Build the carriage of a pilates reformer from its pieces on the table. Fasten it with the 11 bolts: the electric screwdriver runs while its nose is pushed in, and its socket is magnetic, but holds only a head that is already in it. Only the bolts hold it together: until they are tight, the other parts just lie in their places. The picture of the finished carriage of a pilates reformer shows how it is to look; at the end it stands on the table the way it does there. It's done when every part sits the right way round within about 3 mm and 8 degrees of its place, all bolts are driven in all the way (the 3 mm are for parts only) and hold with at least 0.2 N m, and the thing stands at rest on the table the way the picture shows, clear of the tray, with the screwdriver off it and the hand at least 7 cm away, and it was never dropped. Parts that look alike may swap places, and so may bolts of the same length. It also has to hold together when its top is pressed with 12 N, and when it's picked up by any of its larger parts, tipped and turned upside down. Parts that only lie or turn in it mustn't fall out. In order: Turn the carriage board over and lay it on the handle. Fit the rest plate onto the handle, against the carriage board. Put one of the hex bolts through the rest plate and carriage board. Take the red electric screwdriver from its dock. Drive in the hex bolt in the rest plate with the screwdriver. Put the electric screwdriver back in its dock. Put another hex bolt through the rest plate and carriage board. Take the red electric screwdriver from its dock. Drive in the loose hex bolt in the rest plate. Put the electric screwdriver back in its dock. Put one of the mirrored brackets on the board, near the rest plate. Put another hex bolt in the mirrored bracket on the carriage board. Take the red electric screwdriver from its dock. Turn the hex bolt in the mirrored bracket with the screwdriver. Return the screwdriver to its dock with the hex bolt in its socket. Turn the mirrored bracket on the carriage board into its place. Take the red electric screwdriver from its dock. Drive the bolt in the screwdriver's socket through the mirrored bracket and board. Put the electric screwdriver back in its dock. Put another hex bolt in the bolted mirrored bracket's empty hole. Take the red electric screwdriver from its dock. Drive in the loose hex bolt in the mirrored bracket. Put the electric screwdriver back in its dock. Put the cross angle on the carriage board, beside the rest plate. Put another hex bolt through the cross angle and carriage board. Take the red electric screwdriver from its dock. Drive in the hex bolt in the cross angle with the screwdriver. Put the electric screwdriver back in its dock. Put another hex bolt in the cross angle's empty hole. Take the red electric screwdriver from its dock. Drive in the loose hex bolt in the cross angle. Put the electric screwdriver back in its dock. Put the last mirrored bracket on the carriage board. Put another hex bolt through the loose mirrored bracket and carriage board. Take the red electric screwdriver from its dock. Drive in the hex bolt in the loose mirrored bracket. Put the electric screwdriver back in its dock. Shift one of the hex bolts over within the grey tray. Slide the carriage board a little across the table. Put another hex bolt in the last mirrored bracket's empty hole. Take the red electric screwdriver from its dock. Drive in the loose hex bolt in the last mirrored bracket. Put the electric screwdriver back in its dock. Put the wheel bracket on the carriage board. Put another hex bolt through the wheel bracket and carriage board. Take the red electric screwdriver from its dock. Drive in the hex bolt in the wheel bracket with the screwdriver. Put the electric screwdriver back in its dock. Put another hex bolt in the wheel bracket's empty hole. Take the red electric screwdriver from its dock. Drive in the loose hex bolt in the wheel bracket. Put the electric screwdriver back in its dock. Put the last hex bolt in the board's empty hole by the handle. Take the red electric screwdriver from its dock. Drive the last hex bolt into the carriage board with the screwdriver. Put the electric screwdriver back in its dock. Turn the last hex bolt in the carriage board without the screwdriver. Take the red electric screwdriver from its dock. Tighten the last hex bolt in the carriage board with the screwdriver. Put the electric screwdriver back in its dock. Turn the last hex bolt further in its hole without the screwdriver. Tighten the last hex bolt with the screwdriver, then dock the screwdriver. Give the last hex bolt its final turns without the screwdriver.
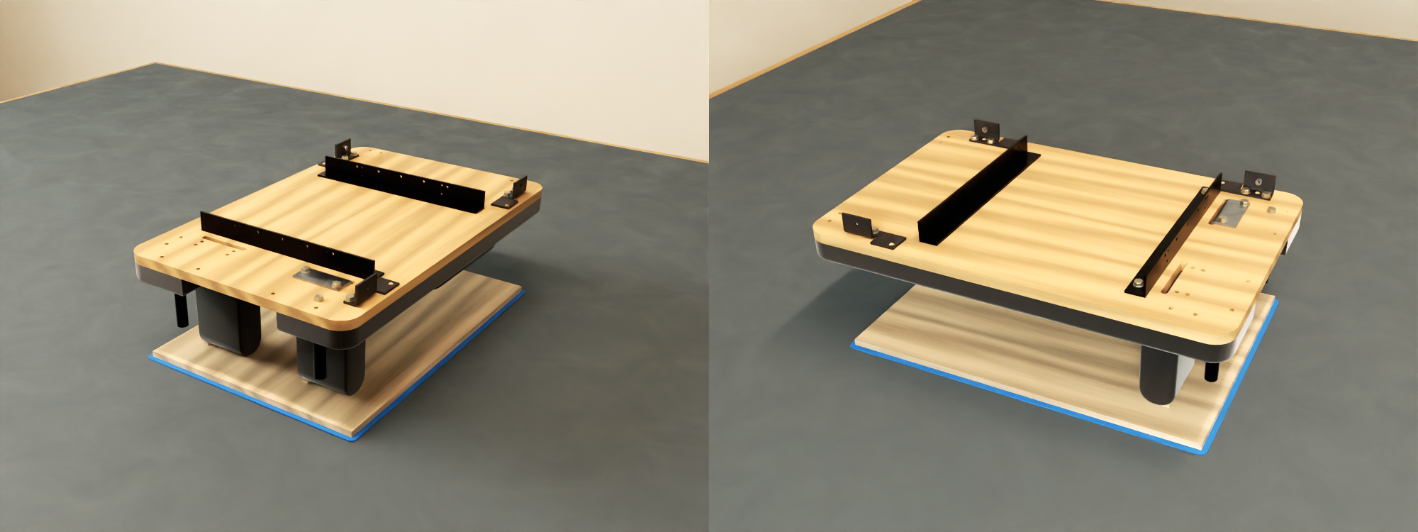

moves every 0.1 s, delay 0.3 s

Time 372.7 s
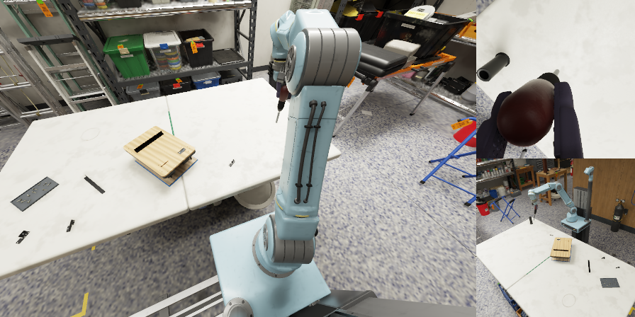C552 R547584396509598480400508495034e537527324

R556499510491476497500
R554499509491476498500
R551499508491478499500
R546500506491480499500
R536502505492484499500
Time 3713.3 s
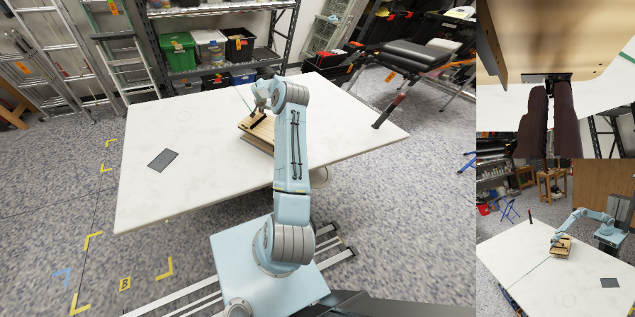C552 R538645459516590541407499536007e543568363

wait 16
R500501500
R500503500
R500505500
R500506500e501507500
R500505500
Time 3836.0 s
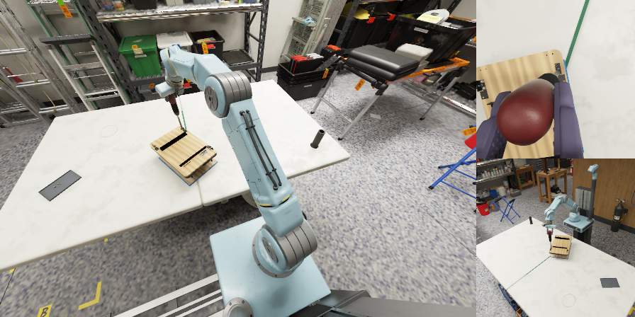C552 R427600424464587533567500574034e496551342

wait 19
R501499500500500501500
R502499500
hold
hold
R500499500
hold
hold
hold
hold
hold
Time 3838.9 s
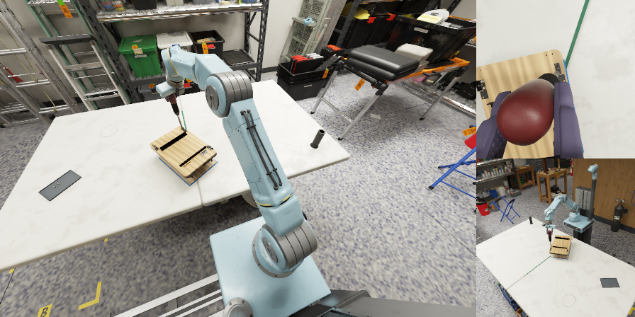C552 R428600424463587533567500574034e496551342

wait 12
R500499498
R500499497
R501499497501500501500
R501499499
R500498500500500500500
hold
hold
hold
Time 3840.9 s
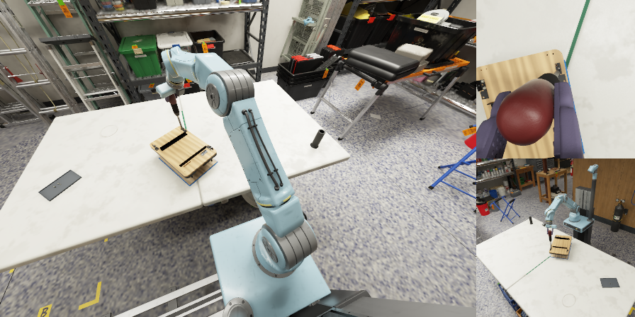C552 R428600423462586535567500574034e497550341

hold
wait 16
R500499501499500500500
R500499502
hold
hold
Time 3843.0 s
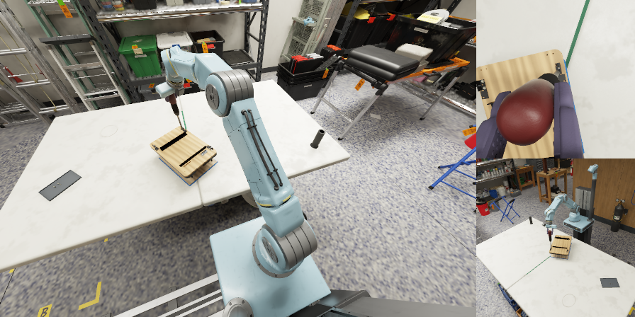C552 R428600423463586534568500574034e497550342

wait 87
R499499500499500499500
hold
hold
hold
hold
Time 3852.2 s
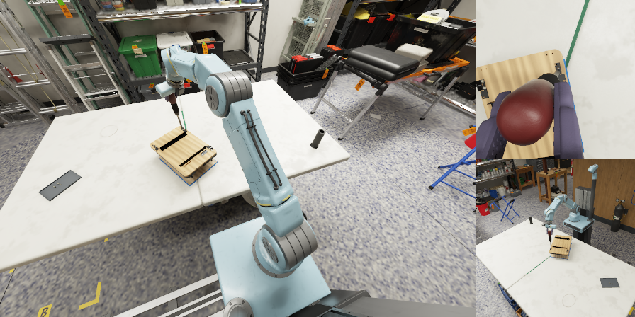C552 R427600424463587533567500574034e496552342

hold
R500499500
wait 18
R500499499
R500499498
hold
R500499499500500500500
hold
hold
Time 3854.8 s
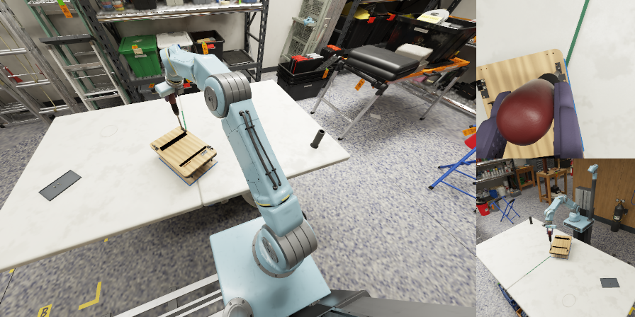C552 R427600424464587533568500574034e495552342

R501499500
hold
hold
hold
hold
hold
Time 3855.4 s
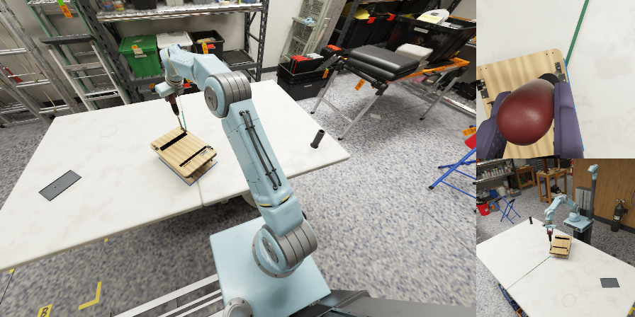C552 R427600423464587533568500574034e495551342

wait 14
R501499500500500501500
R502499501
R502499501500500501500
hold
hold
hold
hold
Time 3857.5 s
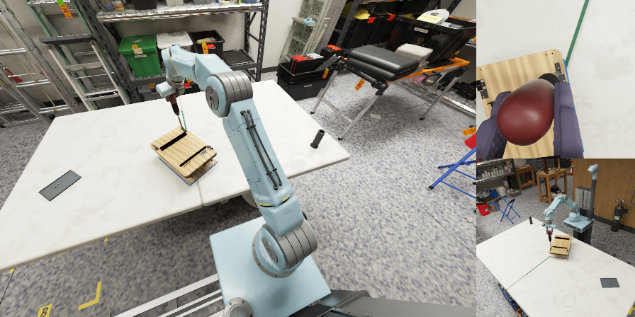C552 R428600424463587533568501574034e496551342

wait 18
R500499499
R499500498501500500500
hold
R499499499
hold
hold
R500499499500500500500
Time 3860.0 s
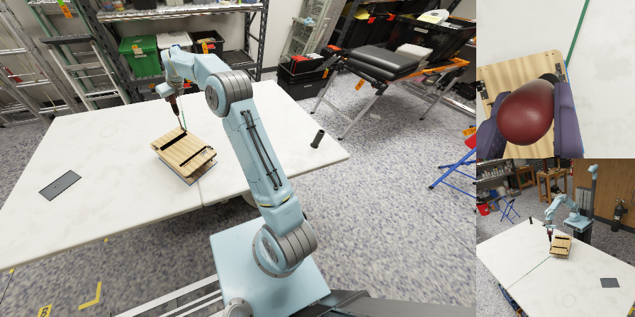C552 R427600423463586534568500574034e496551342

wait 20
R501499500
hold
hold
hold
hold
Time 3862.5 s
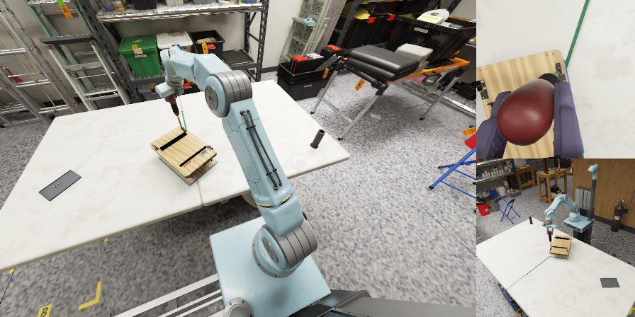C552 R427600423463587534568500574034e496551342

hold
hold
hold
hold
hold
hold
hold
hold
hold
hold
hold
hold
hold
hold
hold
hold
hold
hold
hold
hold
hold
R500500500
hold
R500500500
R500500500
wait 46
R500500500
R500502500
R500503500
R500504500
R500505500
R500505500
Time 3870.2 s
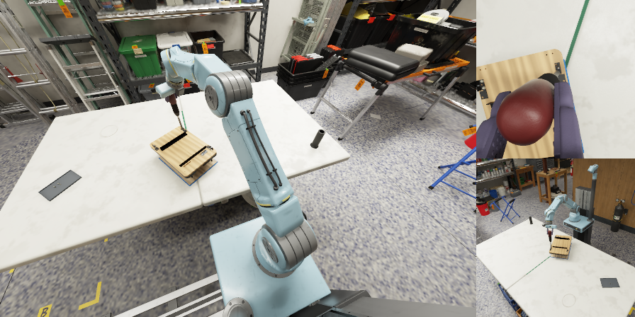C552 R428600423463587534568500574034e496551342

R500505500
R500506501
hold
R499506501
hold
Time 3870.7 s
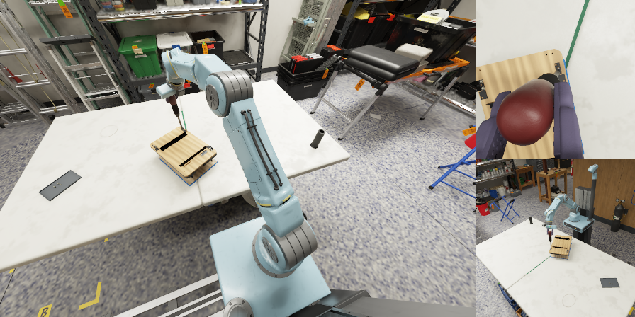C552 R428601423463586534568500574034e496550342

hold
R500505501
hold
R499505500
hold
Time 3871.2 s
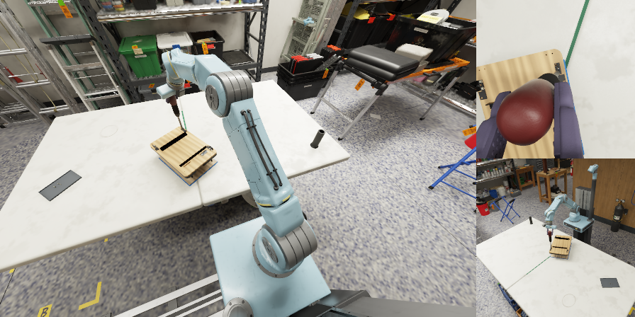C552 R428602423463586534568500574034e496551342

hold
hold
R500505501
hold
hold
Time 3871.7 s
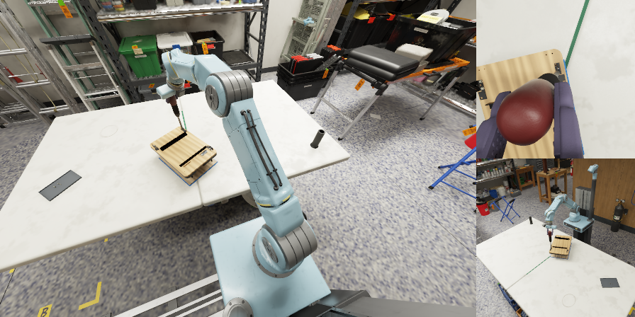C552 R428602423463586534568500574034e496551342

R500505501
hold
hold
R499505500
hold
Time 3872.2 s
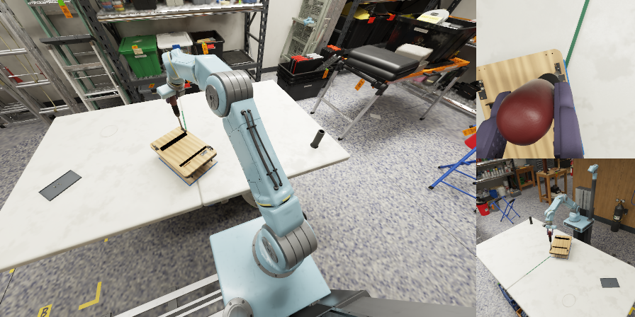C552 R428602423463586534568500574034e496551342

R499505500
R499505501
hold
hold
hold
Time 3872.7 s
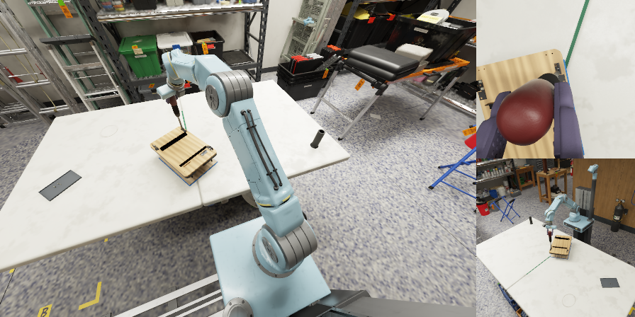C552 R428602423463586534568500574034e496551342

R499506501
hold
hold
hold
R499505500
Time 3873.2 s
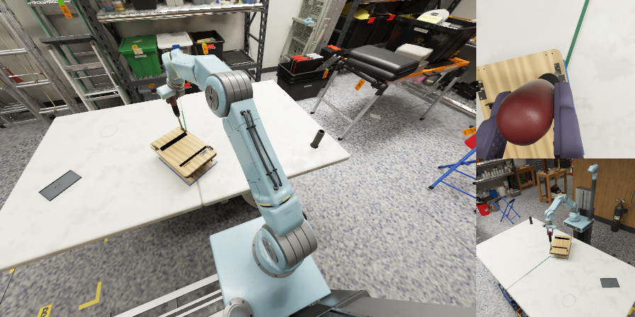C552 R428602423463586534568500574034e496551342

hold
hold
hold
hold
hold
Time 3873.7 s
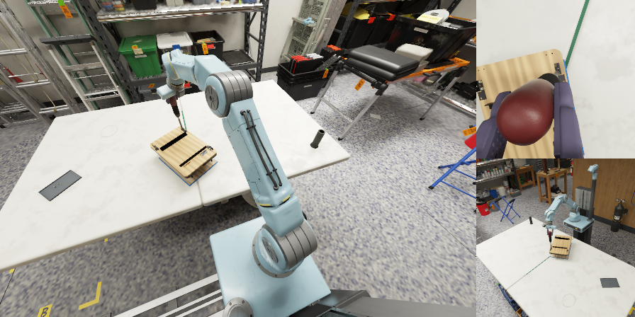C552 R427602423463586534568500574034e496551342

hold
R500505500
R500506500
hold
hold
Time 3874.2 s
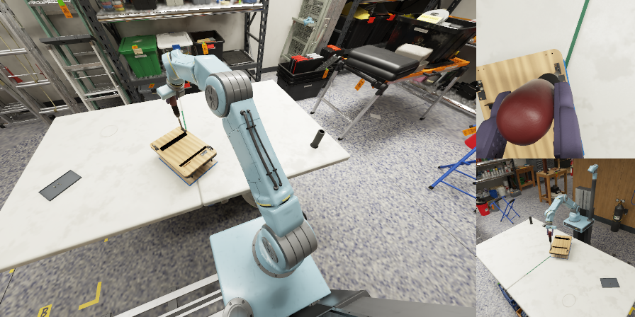C552 R427602423463586534568500574034e496551342

hold
hold
hold
hold
hold
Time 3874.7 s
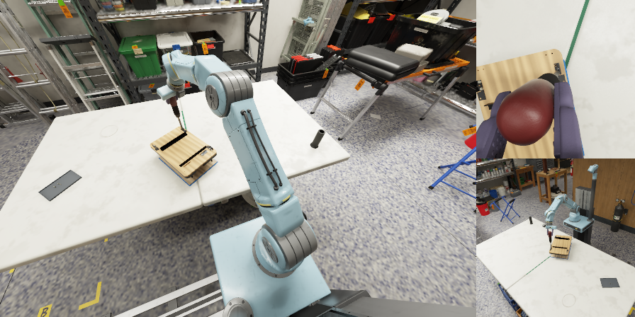C552 R428603423463586534567500574034e496551342

hold
hold
hold
hold
hold
